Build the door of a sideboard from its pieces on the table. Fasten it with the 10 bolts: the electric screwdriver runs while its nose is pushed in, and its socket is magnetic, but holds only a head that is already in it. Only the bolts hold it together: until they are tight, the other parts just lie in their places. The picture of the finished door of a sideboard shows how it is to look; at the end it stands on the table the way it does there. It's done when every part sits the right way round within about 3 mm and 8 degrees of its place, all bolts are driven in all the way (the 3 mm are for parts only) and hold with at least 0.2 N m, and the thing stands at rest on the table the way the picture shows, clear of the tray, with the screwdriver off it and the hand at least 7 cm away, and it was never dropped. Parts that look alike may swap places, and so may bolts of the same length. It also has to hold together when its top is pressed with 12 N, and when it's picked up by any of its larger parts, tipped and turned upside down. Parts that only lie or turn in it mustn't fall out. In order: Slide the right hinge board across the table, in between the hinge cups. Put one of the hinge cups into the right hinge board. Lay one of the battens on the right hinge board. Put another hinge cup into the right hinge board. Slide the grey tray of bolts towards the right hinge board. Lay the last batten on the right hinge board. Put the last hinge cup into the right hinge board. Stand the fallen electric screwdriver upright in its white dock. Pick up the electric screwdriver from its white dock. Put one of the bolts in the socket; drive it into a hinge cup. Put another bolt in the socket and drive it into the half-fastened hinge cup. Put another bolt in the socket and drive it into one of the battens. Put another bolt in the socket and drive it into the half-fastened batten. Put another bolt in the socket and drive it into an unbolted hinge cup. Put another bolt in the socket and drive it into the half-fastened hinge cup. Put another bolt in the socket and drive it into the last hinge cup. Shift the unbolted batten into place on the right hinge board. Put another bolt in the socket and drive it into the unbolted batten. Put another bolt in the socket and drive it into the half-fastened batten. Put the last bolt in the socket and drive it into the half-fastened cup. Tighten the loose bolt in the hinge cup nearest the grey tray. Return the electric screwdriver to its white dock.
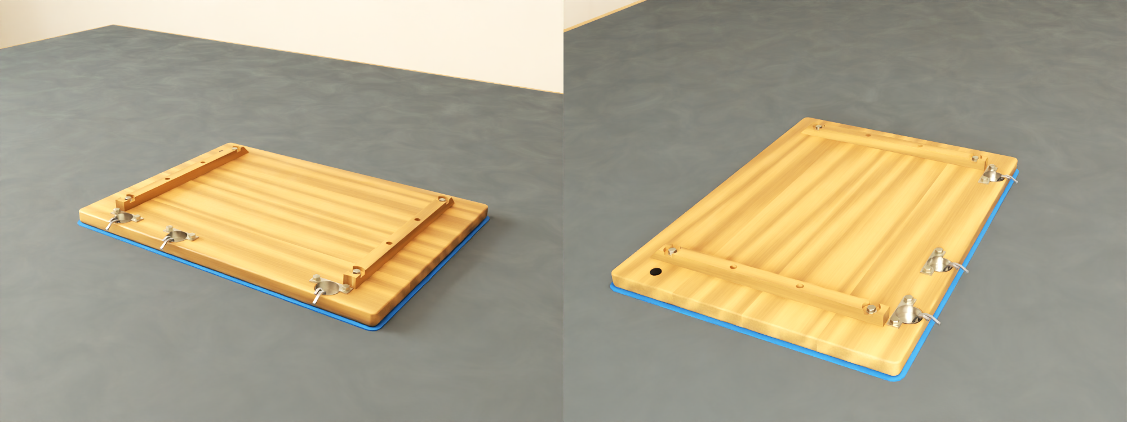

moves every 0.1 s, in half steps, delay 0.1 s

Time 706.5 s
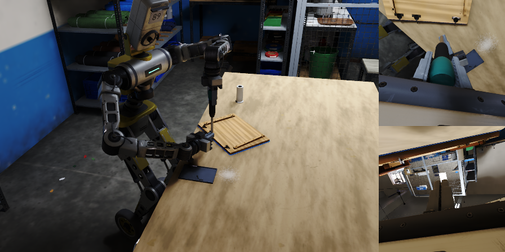C531 R523706574559514580419500559002e422678522 L523665574500600500533500406036e540622643

L500502500500514500500
L500502500500516500500
L500500500500492500500
hold
L500500500500502500500
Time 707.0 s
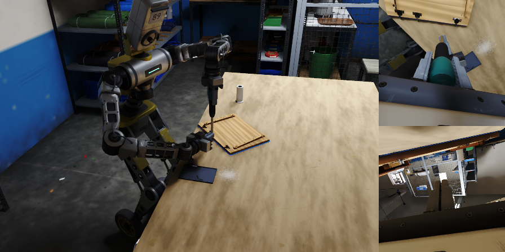C531 R523706574559514580419500559001e422678522 L523665574500600500540500408036e540622644

L500502500500510500500
hold
hold
L500500500
hold
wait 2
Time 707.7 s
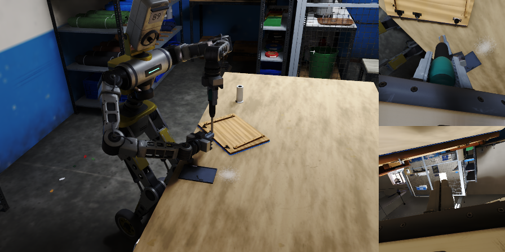C531 R523706574559514580419500559001e422678522 L523665574500600500536500407036e540622644

hold
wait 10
R500500500500500500514
R500500500500500500508
hold
hold
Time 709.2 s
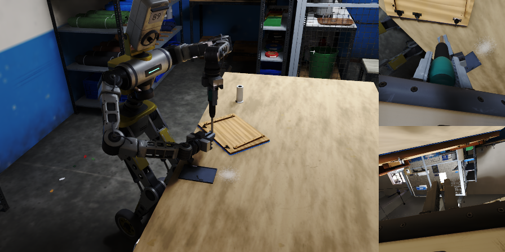C531 R523706574559514580419500559010e422678522 L523665574500600500536500407036e540622643

R500500500500500500497
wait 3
L499494502
L499490502
R498502499 L502484501500500500500
L503480503
R498500496497500500505 L505482507
R496498489489498501500 L511482512
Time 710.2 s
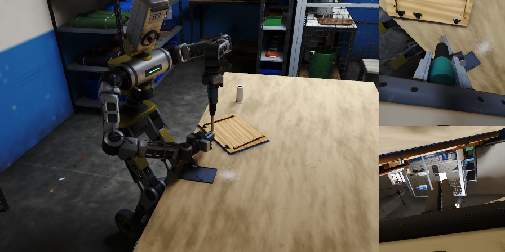C531 R523706574559514580419500559005e422678522 L523663575500600500536500407036e540621644

R493498478479496503500 L519486512
R488498465470496503500 L533498505
R484500457461494505505 L546510493500502500500
R481500449454490507500 L554518481
R479500442448486508500 L555526471501502498500
